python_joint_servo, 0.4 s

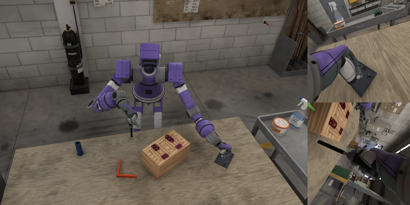R joints 76 39 -28 128 41 -71 -52, 570 -118 378, 93 -16 -33, 15 99 -7, 0, tips 65 96 78, 21 30 73, 6 27 61, -11 24 59. L joints 60 28 3 65 -18 -93 101, 536 548 54, 25 13 -96, 43 -90 -1, 0, tips 18 -40 105, 19 -54 107, 6 -45 64, -10 -43 57. Torso joints 417. Base. Camera 1537 -10 1386, -76 3 -64, 1 100 3
right.servo_j([1.323, 0.675, -0.497, 2.241, 0.715, -1.240, -0.901])
right.gripper.move(0.000)
right.move_thumb(0.065, 0.096, 0.078)
right.move_index(0.021, 0.030, 0.073)
right.move_middle(0.006, 0.027, 0.061)
right.move_ring(-0.011, 0.024, 0.059)
left.servo_j([1.052, 0.489, 0.059, 1.132, -0.315, -1.619, 1.766])
left.gripper.move(0.000)
left.move_thumb(0.018, -0.040, 0.105)
left.move_index(0.019, -0.054, 0.107)
left.move_middle(0.006, -0.045, 0.064)
left.move_ring(-0.010, -0.043, 0.057)
torso.move(0.417)
base.move(0.000, 0.000, 0.000)

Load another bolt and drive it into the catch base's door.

right.servo_j([1.329, 0.674, -0.497, 2.241, 0.720, -1.247, -0.898])
right.move_thumb(0.065, 0.095, 0.080)
right.move_index(0.021, 0.029, 0.069)
right.move_middle(0.005, 0.029, 0.059)
right.move_ring(-0.011, 0.027, 0.055)
left.servo_j([1.046, 0.577, 0.076, 1.439, -0.195, -1.788, 1.501])
left.move_thumb(0.018, -0.043, 0.104)
left.move_index(0.019, -0.051, 0.106)
